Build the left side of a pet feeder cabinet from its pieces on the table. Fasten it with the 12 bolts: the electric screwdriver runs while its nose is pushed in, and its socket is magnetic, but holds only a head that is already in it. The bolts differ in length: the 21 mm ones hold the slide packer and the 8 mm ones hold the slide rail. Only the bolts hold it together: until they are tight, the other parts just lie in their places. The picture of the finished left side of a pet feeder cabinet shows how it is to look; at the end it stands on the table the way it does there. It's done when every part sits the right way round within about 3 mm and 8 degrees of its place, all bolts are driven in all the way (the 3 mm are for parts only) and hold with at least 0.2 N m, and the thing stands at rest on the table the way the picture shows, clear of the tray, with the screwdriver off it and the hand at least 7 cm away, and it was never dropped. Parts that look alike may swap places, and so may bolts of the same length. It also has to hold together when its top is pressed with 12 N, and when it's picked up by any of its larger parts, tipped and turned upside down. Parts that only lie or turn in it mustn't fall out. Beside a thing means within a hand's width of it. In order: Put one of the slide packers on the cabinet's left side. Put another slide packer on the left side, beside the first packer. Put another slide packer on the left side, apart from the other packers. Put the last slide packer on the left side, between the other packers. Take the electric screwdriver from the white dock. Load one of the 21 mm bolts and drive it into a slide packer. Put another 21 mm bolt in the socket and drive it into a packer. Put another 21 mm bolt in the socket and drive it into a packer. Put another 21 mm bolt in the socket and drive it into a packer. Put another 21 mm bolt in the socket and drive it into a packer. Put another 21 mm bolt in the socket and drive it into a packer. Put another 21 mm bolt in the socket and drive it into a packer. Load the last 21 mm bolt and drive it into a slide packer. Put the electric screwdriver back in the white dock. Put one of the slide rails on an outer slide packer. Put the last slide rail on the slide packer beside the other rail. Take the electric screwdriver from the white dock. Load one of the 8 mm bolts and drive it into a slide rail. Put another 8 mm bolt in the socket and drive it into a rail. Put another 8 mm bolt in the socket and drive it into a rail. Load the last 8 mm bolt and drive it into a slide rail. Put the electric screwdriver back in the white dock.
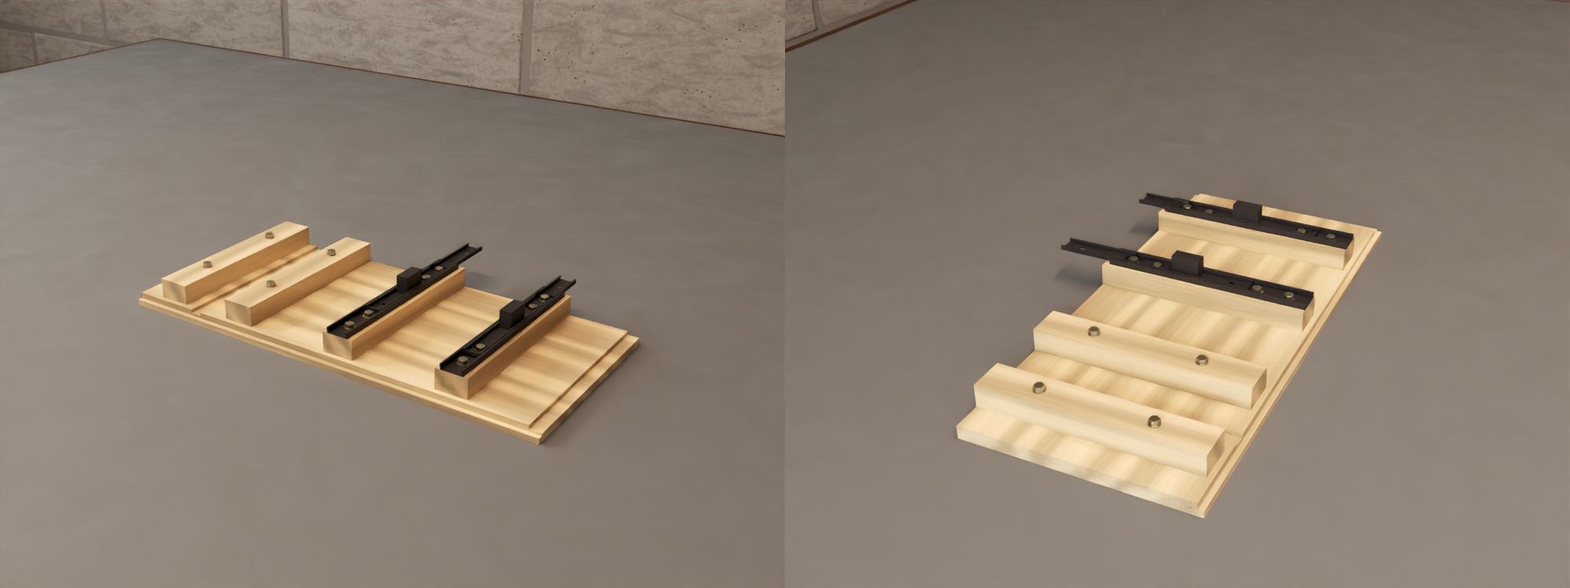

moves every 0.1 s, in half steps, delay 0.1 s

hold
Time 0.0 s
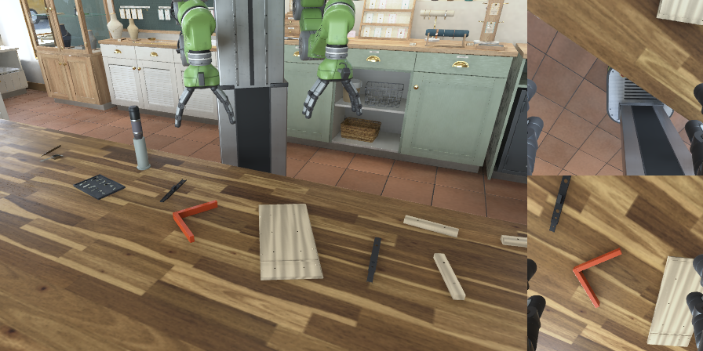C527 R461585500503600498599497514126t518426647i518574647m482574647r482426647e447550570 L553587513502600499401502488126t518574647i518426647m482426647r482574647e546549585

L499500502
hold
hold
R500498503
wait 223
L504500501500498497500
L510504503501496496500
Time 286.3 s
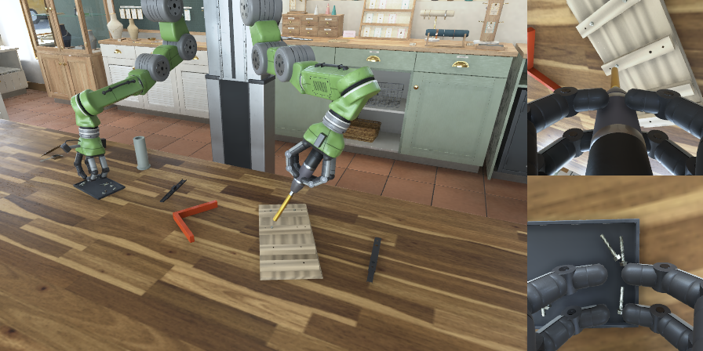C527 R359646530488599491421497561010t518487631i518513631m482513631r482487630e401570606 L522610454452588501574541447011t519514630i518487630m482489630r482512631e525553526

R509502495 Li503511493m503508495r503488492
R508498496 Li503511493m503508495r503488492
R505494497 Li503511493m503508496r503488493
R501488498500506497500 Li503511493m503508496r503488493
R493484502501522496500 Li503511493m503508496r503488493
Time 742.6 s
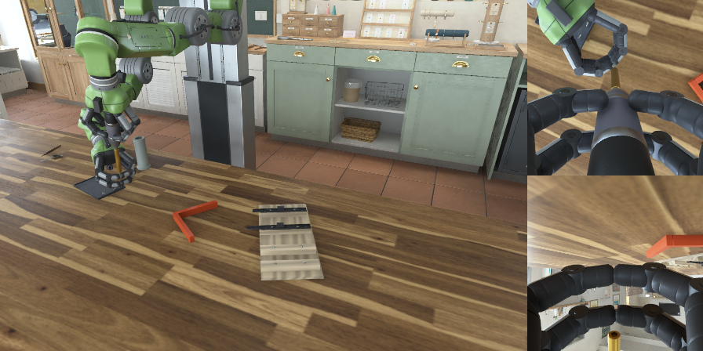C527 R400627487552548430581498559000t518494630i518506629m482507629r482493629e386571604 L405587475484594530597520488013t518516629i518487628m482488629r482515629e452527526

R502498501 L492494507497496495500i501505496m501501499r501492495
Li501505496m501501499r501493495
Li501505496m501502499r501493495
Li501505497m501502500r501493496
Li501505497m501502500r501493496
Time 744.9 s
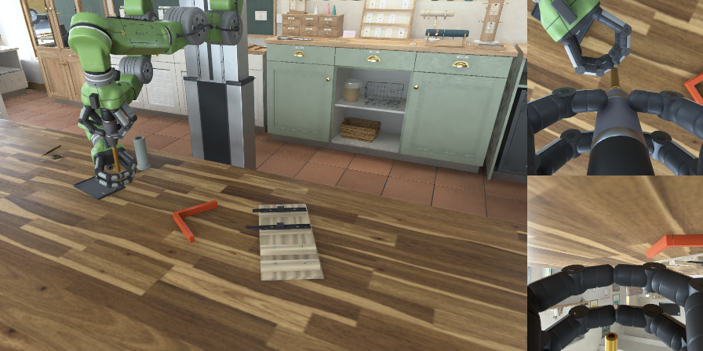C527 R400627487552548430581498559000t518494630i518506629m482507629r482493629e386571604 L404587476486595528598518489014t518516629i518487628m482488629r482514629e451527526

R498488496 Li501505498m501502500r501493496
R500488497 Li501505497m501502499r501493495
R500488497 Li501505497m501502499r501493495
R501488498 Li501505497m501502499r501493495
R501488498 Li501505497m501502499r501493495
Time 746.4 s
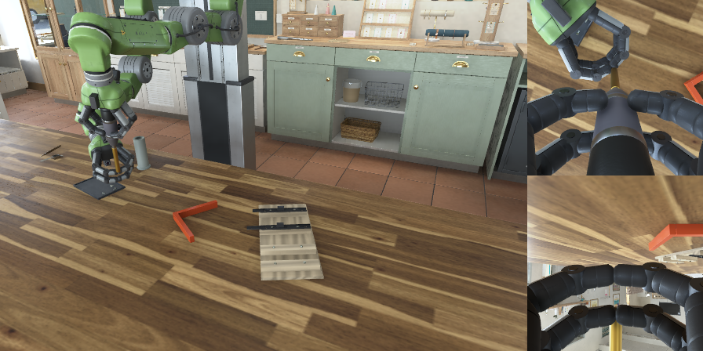C527 R400622485552548430581498559000t518494630i518506629m482507629r482493629e386571603 L405587476486595528598518489014t518516629i518487628m482488629r482514629e451527526

Li501505497m501502499
Li501505497m501502499r501493496
R502496501 Li501505497m501502499
Lm501502499
hold
R500500503
R499504504 Lt500499499
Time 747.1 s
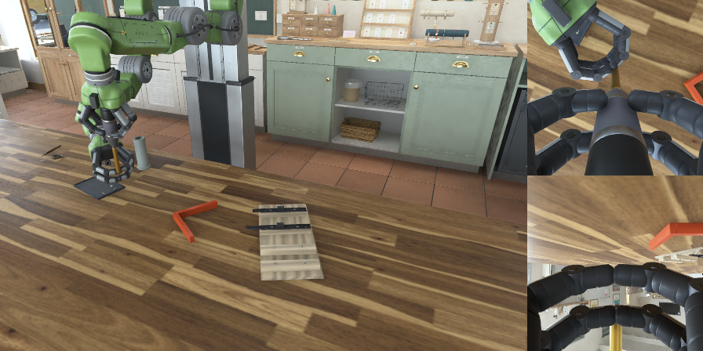C527 R400622485552548430581498559000t518494630i518506629m482506629r482494629e386571603 L405587476486595528598518489013t518516629i518487628m482488629r482514629e451527526

R498510506
R499514507
R498516509
R498520509
R497520510
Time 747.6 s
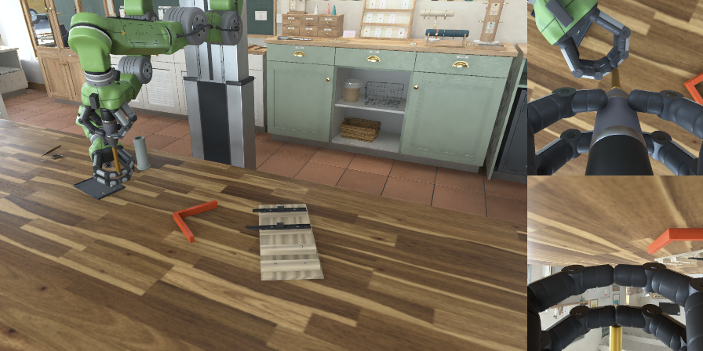C527 R400625486552548430581498559000t518494630i518506629m482506628r482494629e386571603 L404587476486595528598518489014t518516629i518487628m482488629r482514629e451527526

R498510509
R499502507
hold
hold
hold
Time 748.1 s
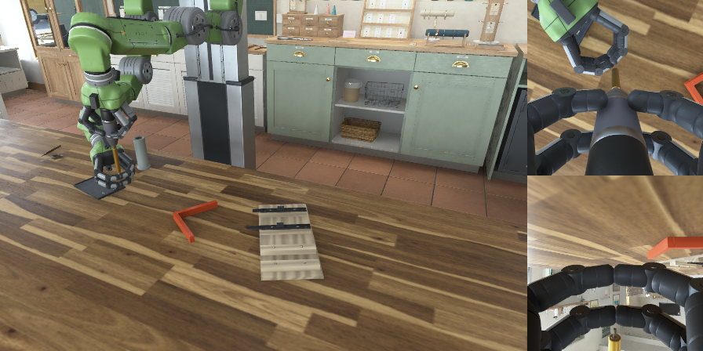C527 R399628487552548430581498559000t518494630i518506629m482506629r482494629e386572604 L404587476486595528598518489014t518516629i518487628m482488629r482514629e451527526

hold
hold
hold
hold
hold
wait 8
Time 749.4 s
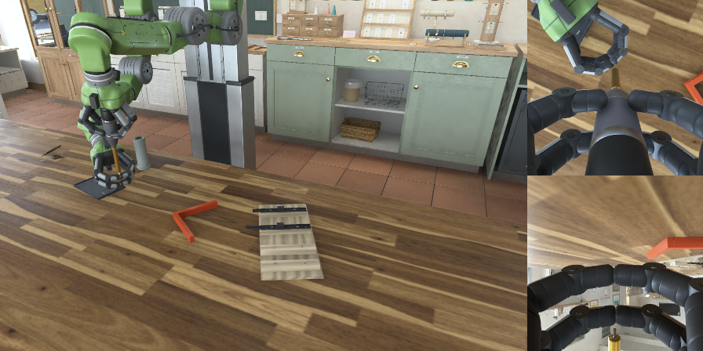C527 R399628487552548430581498559000t518494630i518506629m482506628r482494629e386572604 L404587476486595528598518489014t518516629i518487628m482488629r482514629e451527526

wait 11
Lr500494497
Li500504498
R499500507506502499500i500496498r500503499 L504494501e500508497
R495502516517506498500t500499500i500500499m500501500r500499500 L508490499498500499500
R487504533535514494500t500495501i500505501m500505502r500495502 L521488499498502499500
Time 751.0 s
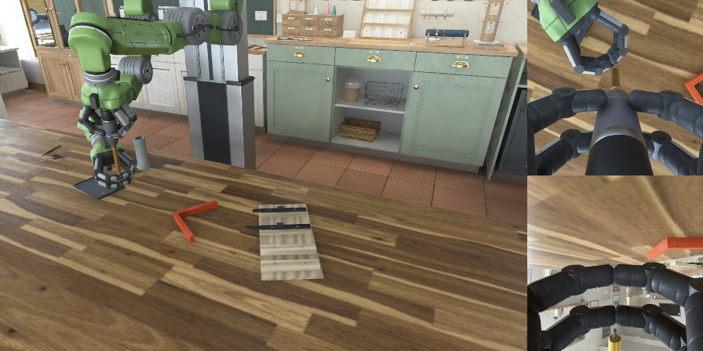C527 R399628487552549430581498559000t518494630i518506630m482506629r482494629e386572604 L405587475486595528598518489014t518516629i518487628m482488629r482514629e451527526

R476506553556526493500t500494501i500507501m500507502r500493502 L541488499496504499500
R469510568572538493500 L564496500493508499500
R465512574579546496500 L584504500493510499500
R463514575580552502500t500499500 L594512500491512498500
R462514574578558508500 L597516500491512498500
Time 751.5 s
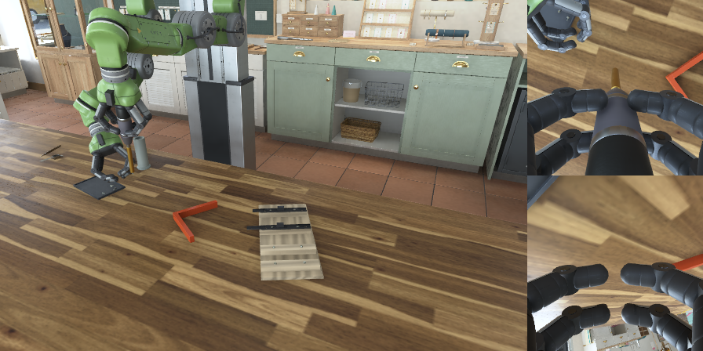C527 R393631502540577450591471528009t518488631i518512631m482513631r482487631e387567607 L417586475487596524597517484014t518516629i518487629m482488629r482514629e457530530

R463518573576560514500 L597518500491512498500
R463520573571562520500 L595516499491512498500
R466522565561556523500 L594516500492512497500
R475526551545542520500 L593514502492512497500
R484528536530528514500 L594514503491512495500
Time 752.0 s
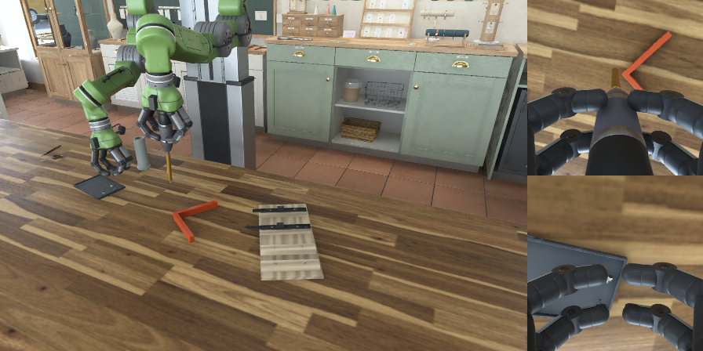C527 R382637523511599495590488458010t518487631i518513631m482513631r482487631e387560598 L444592474491598517595514471014t518516629i518487629m482488629r482514629e470539538

R494524518515514507500 L594514503491512495500
R497516508 L596516502492514497500
R500508503 L596516502492514497500
L596516502491512495500
L596516502491512495500
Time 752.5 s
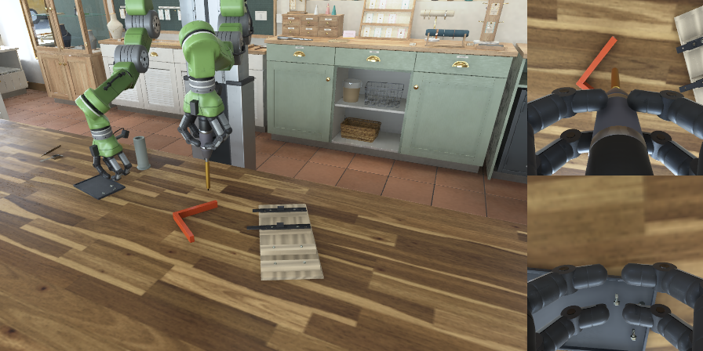C527 R380642526506600504586496449010t518487631i518513631m482513631r482487631e387560595 L467596473494599511591510461014t518516629i518487629m482488629r482514629e476545543

L596518502491512495500
L594516500491512495500
L590516502491512495500t500499499
L578514501492510497500
L560516502495508496500
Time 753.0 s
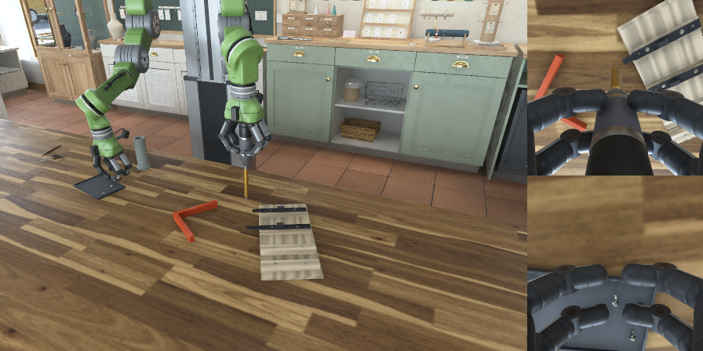C527 R381642526506600504586496449010t518487631i518513631m482513631r482487631e387560595 L491601473498600504587504451014t518516629i518487629m482488629r482514629e483552546

L537514501
L517512501497502498500
L504508501
L499504504
L498500503
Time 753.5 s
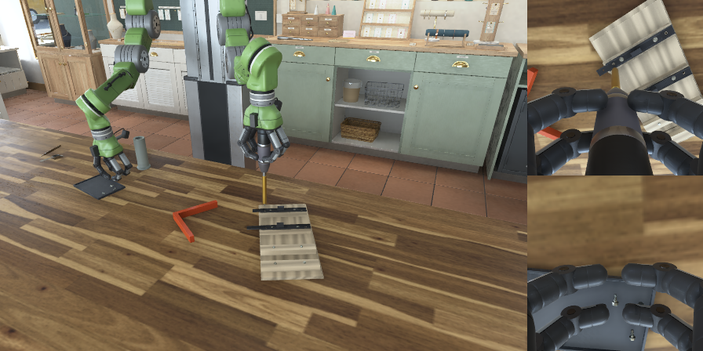C527 R381642526506600504586496449010t518487631i518513631m482513631r482487631e387560595 L501606472499600502585501447014t518516629i518487629m482488629r482514629e486555547

hold
L499496502
hold
hold
hold
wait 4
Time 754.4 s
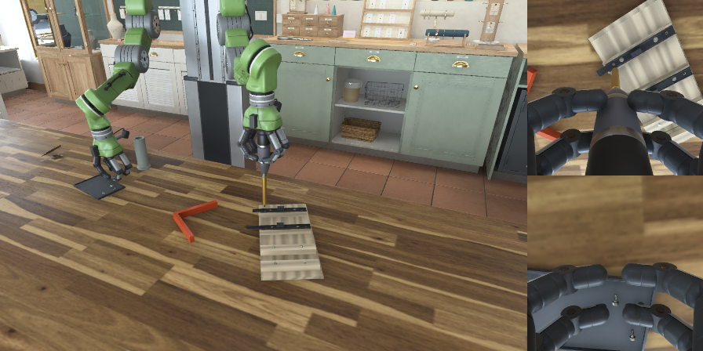C527 R381642526506600504586496449010t518487631i518513631m482513631r482487631e387560595 L501606472500600502585501447014t518516629i518487629m482488629r482514629e486556547

hold
hold
hold
hold
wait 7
Li499504498
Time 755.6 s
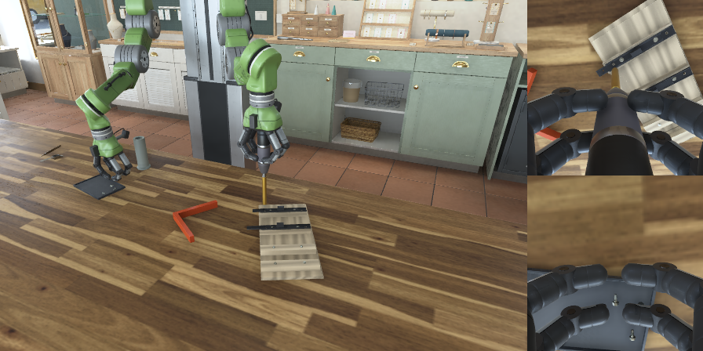C527 R381642526506600504586496449010t518487631i518513631m482513631r482487631e387560595 L501606472499600502585501447014t518516629i518487629m482488629r482514629e486556547

Li499504498r499494497
Lm499503498r499494497
Lm499503498
Li499504498
Li499504498r499494497
Li499504498r499494497
Li499504498r499494497
Li499504498m499503498r499495497
Li499504498m499503498r499495497
Li499504498m499503498r499494497
L499498504i499504498m499503498r499494497
L499502504i499504498m499503498r499494497
L499506504i499504498m499503498r499495497
L499506504i499504498m499503498r499495497
L499506507i499504498m499503498r499495497
L499508507i499504498m499503498r499494497
